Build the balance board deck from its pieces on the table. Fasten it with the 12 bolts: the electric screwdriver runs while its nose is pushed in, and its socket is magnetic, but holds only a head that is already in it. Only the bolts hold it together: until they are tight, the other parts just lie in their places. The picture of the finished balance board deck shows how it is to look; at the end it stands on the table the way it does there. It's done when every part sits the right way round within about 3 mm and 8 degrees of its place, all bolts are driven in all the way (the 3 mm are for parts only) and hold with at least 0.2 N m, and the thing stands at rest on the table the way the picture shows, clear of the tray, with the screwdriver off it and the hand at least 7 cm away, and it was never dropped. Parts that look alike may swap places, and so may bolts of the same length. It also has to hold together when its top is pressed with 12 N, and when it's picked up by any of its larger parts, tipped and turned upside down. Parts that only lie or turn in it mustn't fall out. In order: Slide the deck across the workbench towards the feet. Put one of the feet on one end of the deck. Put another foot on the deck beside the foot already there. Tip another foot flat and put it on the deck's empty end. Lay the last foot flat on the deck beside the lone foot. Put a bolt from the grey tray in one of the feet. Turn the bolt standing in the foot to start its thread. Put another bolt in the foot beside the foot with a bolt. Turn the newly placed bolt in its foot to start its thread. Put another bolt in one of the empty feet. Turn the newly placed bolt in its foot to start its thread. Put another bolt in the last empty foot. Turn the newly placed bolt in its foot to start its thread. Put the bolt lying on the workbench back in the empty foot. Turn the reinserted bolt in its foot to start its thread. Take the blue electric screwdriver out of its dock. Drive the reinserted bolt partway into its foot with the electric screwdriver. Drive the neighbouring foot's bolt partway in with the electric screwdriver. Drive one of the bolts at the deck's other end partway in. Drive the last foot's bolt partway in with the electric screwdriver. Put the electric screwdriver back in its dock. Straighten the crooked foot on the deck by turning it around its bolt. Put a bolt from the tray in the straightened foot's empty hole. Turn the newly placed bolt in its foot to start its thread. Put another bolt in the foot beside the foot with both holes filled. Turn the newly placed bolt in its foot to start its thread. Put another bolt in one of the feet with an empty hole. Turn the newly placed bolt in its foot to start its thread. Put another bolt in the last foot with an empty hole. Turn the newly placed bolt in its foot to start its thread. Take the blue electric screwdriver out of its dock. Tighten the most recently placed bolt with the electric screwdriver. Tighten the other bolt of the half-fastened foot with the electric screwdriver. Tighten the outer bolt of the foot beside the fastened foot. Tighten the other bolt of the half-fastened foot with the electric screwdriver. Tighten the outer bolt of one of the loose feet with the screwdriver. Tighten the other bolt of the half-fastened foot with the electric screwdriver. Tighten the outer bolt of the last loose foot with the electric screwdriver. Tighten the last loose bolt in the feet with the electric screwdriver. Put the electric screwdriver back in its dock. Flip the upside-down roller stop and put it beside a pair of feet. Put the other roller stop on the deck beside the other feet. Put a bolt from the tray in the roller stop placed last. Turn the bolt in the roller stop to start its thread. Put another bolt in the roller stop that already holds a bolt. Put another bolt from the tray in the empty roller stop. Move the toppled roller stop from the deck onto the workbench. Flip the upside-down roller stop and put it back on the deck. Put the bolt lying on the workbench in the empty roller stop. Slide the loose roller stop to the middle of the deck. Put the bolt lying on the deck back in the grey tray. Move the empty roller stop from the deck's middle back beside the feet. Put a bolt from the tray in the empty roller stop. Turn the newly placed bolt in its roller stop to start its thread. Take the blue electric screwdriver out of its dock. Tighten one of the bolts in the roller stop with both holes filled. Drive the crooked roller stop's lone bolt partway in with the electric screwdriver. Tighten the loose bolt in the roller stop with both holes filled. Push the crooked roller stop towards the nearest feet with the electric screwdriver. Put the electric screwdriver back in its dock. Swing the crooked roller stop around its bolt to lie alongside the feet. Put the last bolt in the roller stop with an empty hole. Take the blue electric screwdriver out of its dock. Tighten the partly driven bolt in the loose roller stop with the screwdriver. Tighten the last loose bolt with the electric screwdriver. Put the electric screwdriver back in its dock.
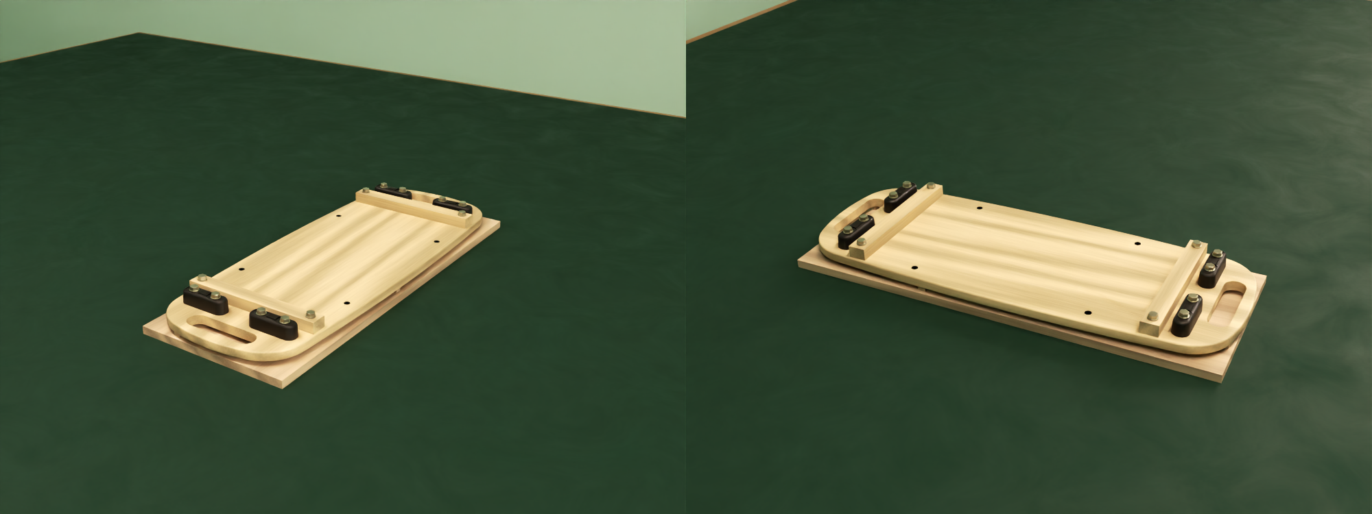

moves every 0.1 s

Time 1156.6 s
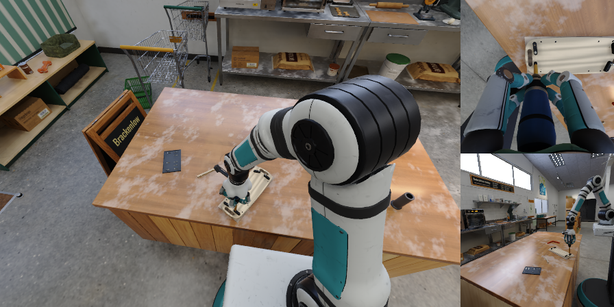C551 R507684342501600501600499493028t500474645i522493646m512516646r489516645l477493645e532537291

Rt502529482
R502502498t502529482
Rt502529482
Rt502529482
R502503499t502529482
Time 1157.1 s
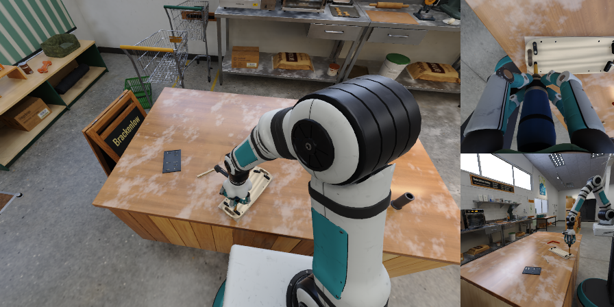C551 R507684342501600501600499493028t500474645i522493646m512516646r489516645l477493645e532537291

Rt502529482
R501502500t502529482
R500502500t502529482l536510472
Rt502529482i458512465
R500502499t502529481
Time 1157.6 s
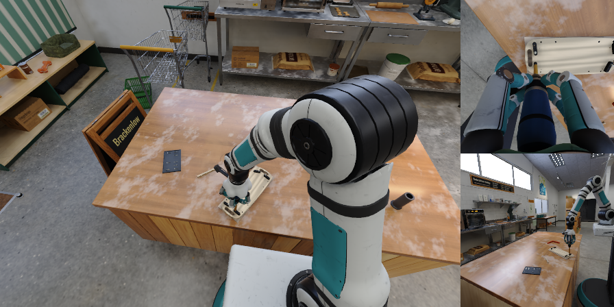C551 R507685343501600501600499493028t500474645i522493646m512516646r489516645l477493645e532537291

R500502498t502529481
R501502497t502529481i459511466
Rt502529481
R502503499t502529481
Rt502529482
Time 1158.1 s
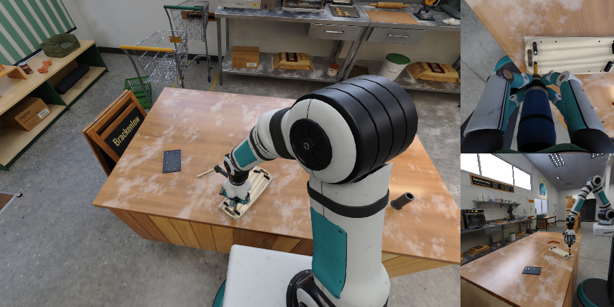C551 R507685342501600501600499493027t500474645i522493646m512516646r489516645l477493645e532537291

Rt502529482l536510473
R501502498t502529482
Rt502529482
Rt502529482
Rt502529482
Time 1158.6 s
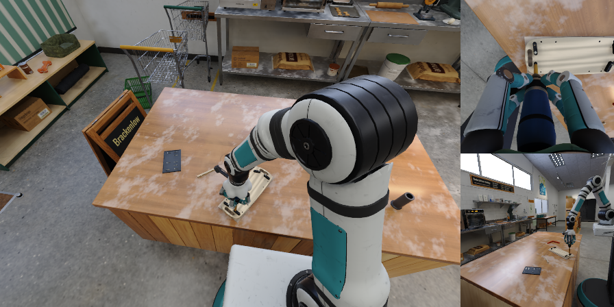C551 R507685342501600501600499493028t500474645i522493646m512516646r489516645l477493645e532537291

R501500499t502529482
R501498499t502529482
R501498499t502529482
Rt502529482
Rt502529482
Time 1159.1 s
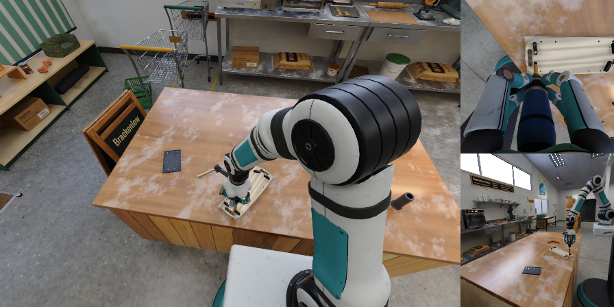C551 R507684342501600501600499493028t500474645i522493646m512516646r489516645l477493645e532537291

Rt502529482
Rt502529481
Rt502529481
Rt502529481
Rt502529482
Rt502529482
Rt502529482
Rt502529482
Rt502529482
Rt502529482
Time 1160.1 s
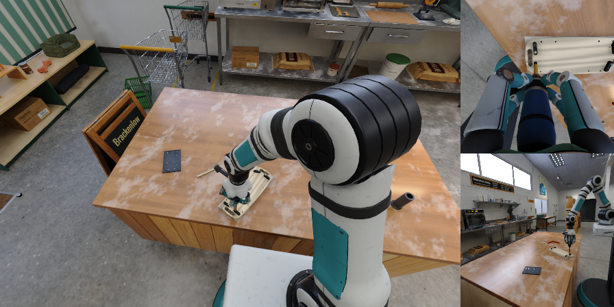C551 R507684342501600501600499493028t500474645i522493646m512516646r489516645l477493645e532537291

Rt502529482
Rt502529482
R501500500t502529482
R505500505495500503500t502529482
R509500511490500506500t502529481i459512465
R511501516487500509500t502529482i459512466
R512502518485499510500t502529481i459512465
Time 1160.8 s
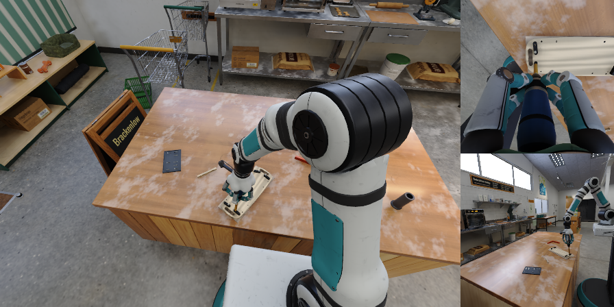C551 R509684345495600492600504492028t500474645i522493646m512516646r489516645l477493645e535540297

R512504519484500510500t502529482i458512465l535510474
R511505519484500509500t502529482
R509503515487500508500t502529482
R507499511491500506500t502529482
R505491505496500503500t502530481
